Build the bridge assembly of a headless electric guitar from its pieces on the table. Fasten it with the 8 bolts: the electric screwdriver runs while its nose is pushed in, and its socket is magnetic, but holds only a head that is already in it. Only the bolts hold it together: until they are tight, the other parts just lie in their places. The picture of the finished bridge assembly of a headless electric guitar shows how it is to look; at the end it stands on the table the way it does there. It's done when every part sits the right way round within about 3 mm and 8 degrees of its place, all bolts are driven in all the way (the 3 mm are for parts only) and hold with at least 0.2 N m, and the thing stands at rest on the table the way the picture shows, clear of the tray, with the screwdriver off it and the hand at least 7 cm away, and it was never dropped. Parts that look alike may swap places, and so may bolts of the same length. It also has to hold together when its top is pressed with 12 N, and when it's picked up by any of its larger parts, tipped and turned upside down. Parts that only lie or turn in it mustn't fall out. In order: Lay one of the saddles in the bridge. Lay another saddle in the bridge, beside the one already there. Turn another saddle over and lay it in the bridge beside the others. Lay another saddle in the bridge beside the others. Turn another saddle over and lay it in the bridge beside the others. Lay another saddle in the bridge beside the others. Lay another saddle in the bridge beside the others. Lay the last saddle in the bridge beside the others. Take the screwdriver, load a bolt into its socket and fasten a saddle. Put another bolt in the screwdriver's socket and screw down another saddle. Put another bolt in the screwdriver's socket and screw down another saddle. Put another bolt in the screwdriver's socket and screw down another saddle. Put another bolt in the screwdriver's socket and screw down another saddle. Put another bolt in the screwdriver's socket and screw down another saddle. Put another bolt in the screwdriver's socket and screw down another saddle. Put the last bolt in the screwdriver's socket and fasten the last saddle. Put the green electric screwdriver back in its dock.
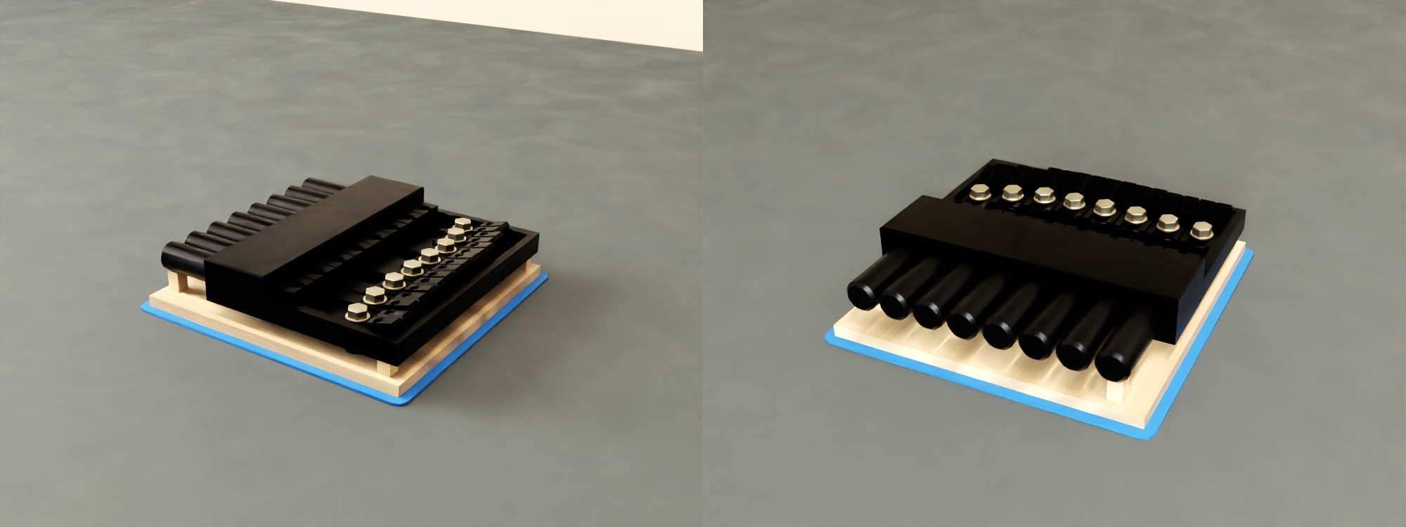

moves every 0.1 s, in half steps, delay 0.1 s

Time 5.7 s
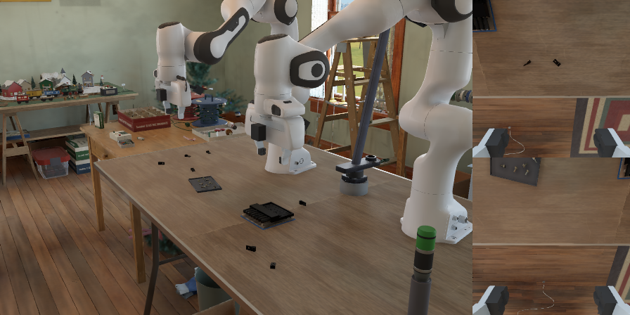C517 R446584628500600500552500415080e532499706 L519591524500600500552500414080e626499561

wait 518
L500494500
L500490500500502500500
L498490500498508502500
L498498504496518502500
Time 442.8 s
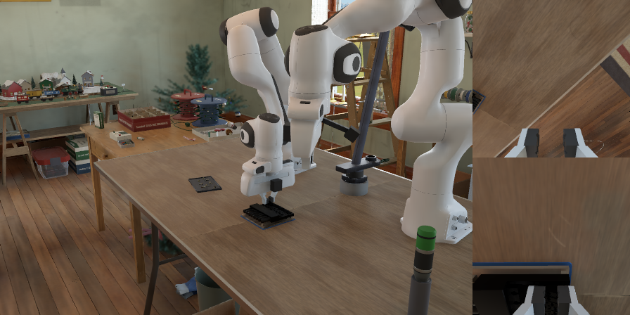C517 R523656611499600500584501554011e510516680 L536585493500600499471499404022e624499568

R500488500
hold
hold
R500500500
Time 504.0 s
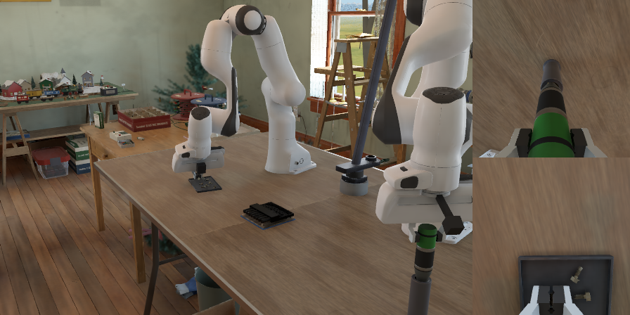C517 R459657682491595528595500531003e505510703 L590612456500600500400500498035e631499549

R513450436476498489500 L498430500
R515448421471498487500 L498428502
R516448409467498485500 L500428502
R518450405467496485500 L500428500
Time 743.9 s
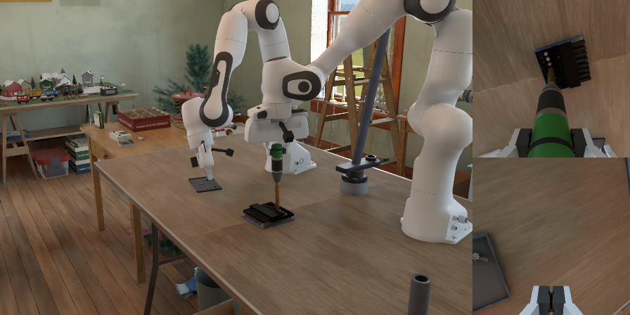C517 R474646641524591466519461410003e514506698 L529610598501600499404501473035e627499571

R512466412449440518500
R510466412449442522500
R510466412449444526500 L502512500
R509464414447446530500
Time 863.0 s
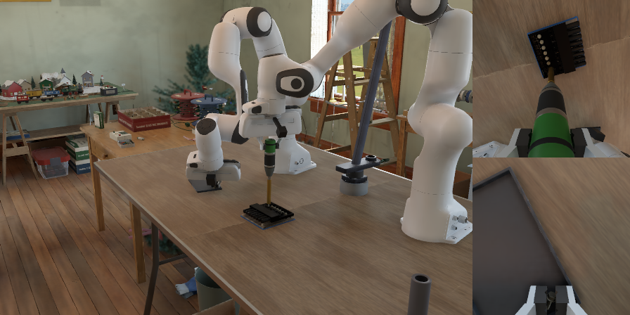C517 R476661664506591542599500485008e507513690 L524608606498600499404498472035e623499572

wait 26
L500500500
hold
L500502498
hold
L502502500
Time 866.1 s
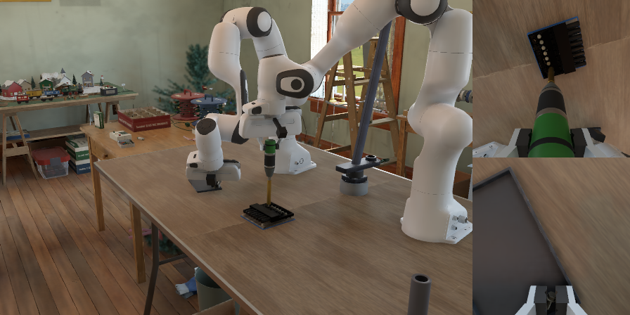C517 R476661664506591542599500485008e507513690 L524609606498600499404498472035e623499572

L502502500
L500502500
L500502500
hold
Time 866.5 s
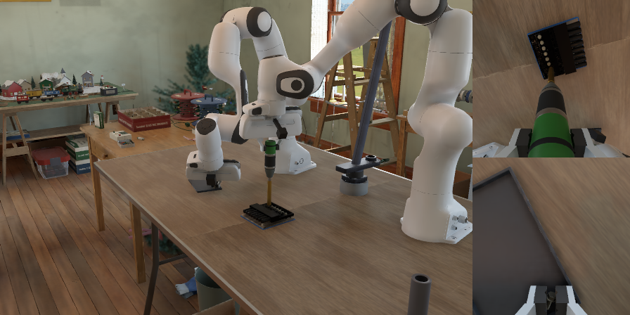C517 R476661664506591542599500485008e507513690 L524609606498600499404498472035e623499572

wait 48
R500498500 L500504500
R500492500 L500506500
R498486500498494500500 L500510500
R496484502496482500500 L500512502
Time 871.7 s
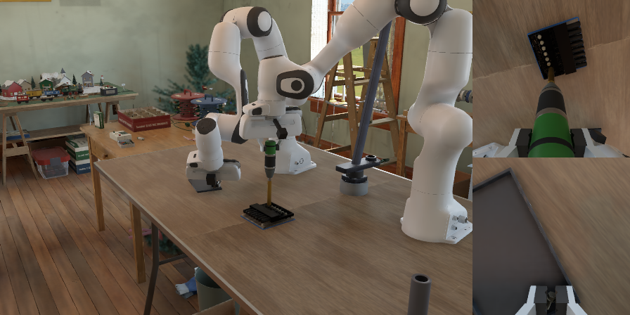C517 R476660664506591542599500485008e507512690 L524609606498600499404498472035e622499572

R494486506494466498500 L500512502
R494492508492450498500 L500510500
R492498510490438500500 L500512500
R490500512492434500500
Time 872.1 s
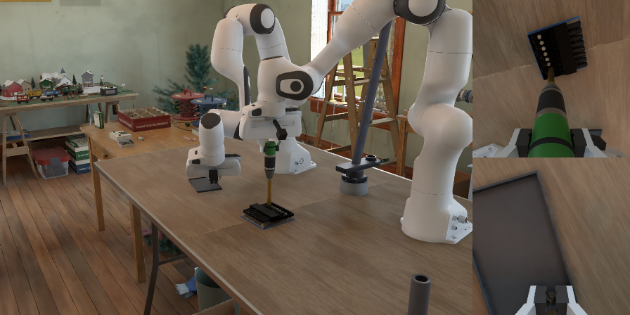C517 R475657664498592538600499509008e510510693 L524610606498600499404498472035e622500572

R490500512496434502500
R488498510500434504500
R492500510502434504500 L500512500
R490500510506434504500 L500512498
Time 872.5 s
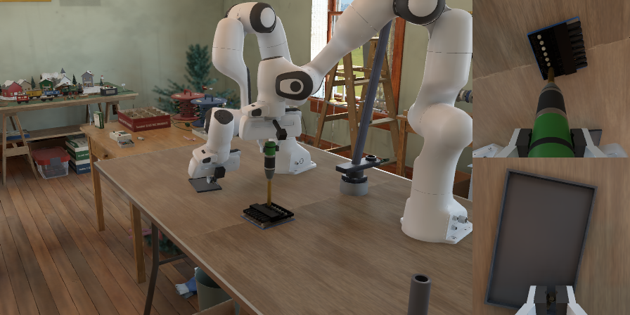C517 R473657667479593529583501556008e512508695 L524610606498600499404498472035e621500572

R492504510508442506500
R494510506506458506500 L502514500
R496514504506474504500
R496516502504488500500
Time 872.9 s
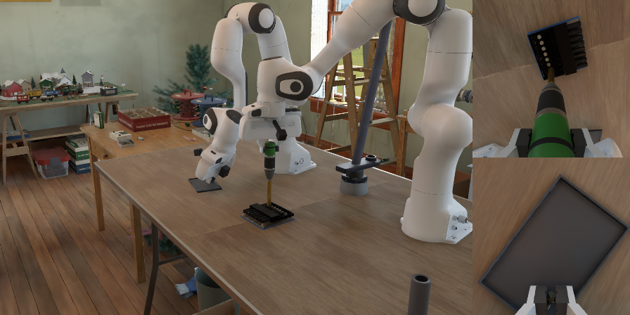C517 R471658668465591521553501585008e511509695 L524610606499600499404498472035e621500572

R498514500
R500510500500500500500 L502512500
hold
L504512500
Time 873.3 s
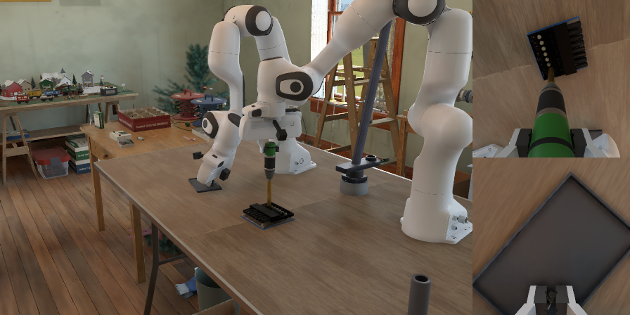C517 R471661669463591521549500587008e508511693 L524611606498600499404498472035e621500572

R500500500500498500515 L504514498
R500500500500498500506
L502514500
L502514500
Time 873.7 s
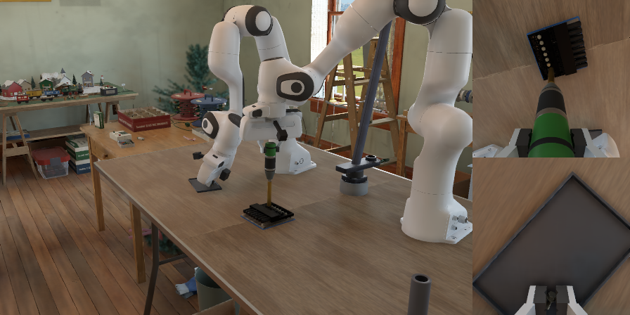C517 R471661668463591520548500588015e508511693 L524611606498600499404498472035e622500572

hold
L502514498
hold
R500496500
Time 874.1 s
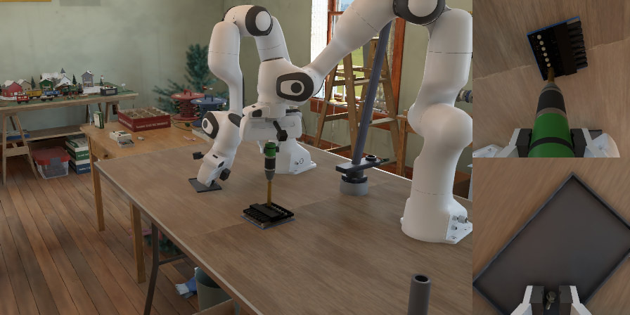C517 R471661668463591520548500588014e508511693 L524611606498600499404498472035e621500572

R500490500498506500500
R500486500492514502500
R502488498486526501495
R502490498480540501500
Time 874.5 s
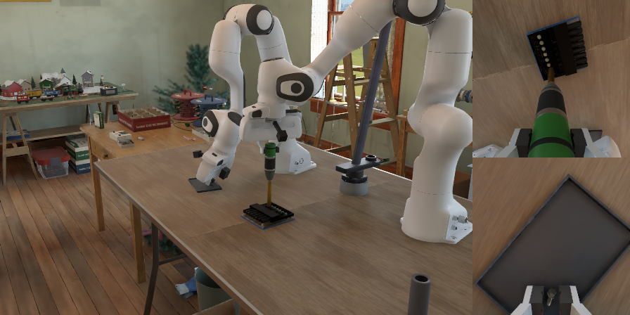C517 R471659668463591520552502585014e510510694 L524611606498600499404498472035e621500572

R502494498474554503500
R502496498472566503500
R502500498470570501500
R502500496470572499500
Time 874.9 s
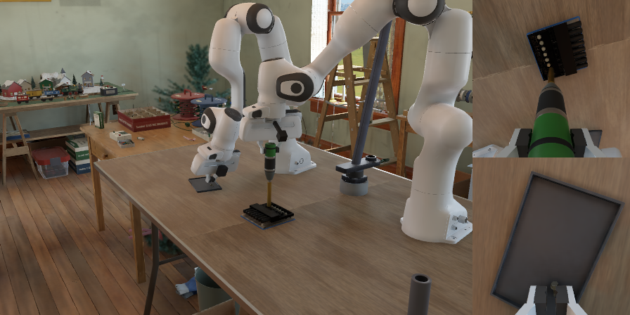C517 R472657668469594516580516558008e510509696 L524611606498600499404498472035e621500572

R502500496470574499500
R502500496472576499500
R504500498474574497500
R504502498476574495500
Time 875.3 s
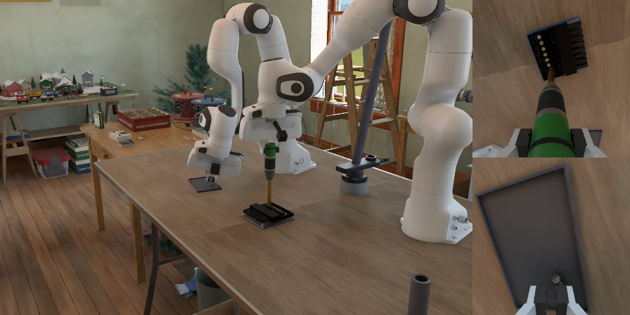C517 R472657667477597511597523503008e509509698 L524611606498600499404498472035e621500572

R504502498478576493500
R504500496480576493500
R504498496480576493500
R502498496482576491500
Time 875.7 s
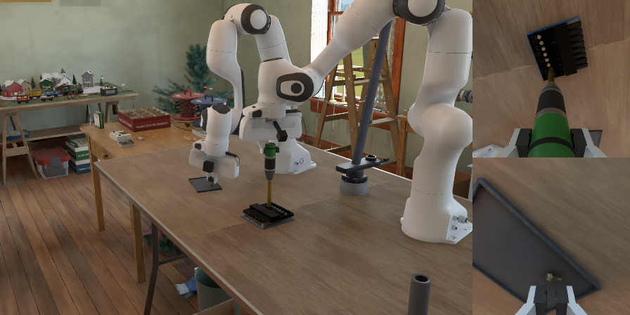C517 R473657667485599505583515447008e507509699 L524611606498600499404498472035e621500572

R502500496484576491500
R504502496486576489500
R504502498488576490500
R504500498488576488500
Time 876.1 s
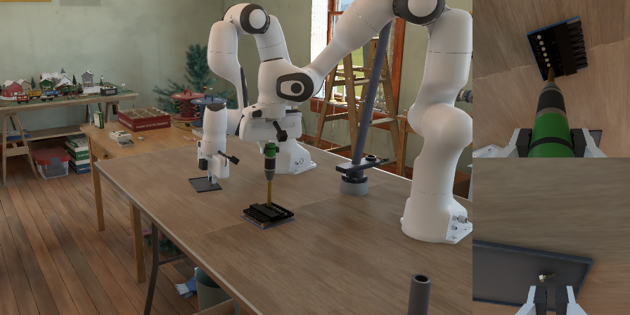C517 R474657666493600500541502409008e507509701 L524611606498600499404498472035e621500572

R502498498491578486500
R502498500493578486500
R502500498495576484500
R502500498495576484500
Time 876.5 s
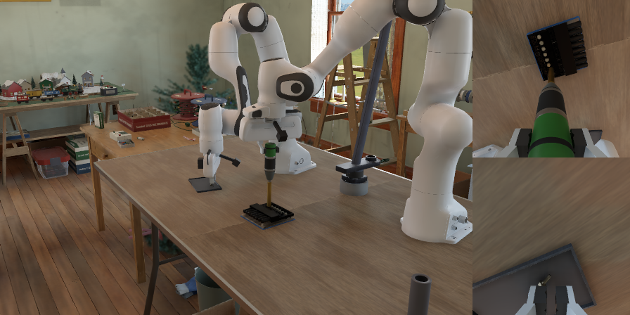C517 R474657665502600494483494402008e505509705 L524611606498600499404498472035e621500572

R502500498497570484500
R504502498499560484500
R502504498499546486500e485506519
R500504498498530492500
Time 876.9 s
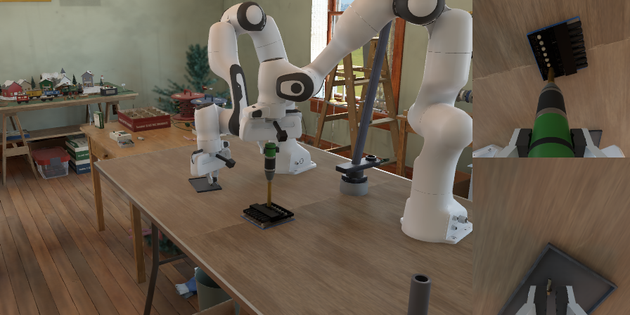C517 R475657665509599489436497423008e504509709 L524611606498600499404498472035e621500572

R500502498500516496500
hold
hold
hold
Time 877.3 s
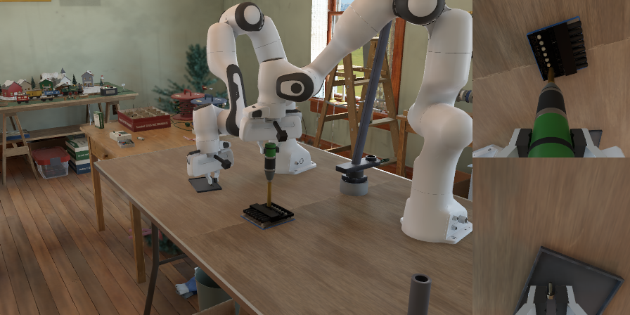C517 R475658665511599487425500434008e502510711 L524611606498600499404498472035e621500572

R500500500500500500500
hold
hold
hold
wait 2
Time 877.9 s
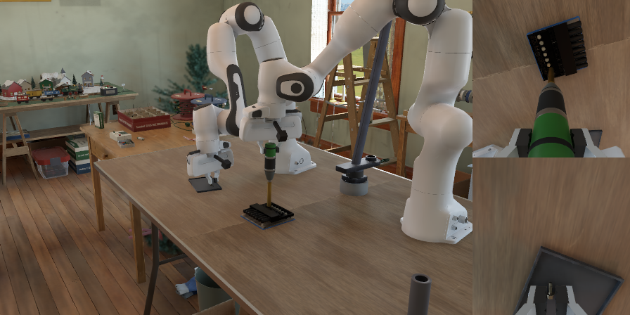C517 R475658664511599487425500434008e502510711 L524611606498600499404498472035e621500572

hold
hold
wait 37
R498504500 L502510500
R498506502500498500500 L502506500
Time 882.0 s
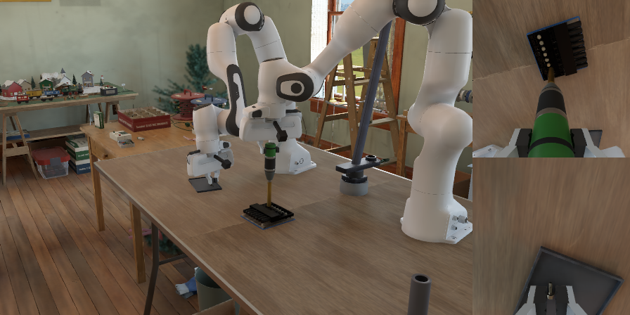C517 R475658664511599487425500434008e502510711 L524611606498600499404498472035e621500572

R500512502 L502500500
R502514502500496500500 L500494498
R502514500 L498484498
R500510500 L492472494
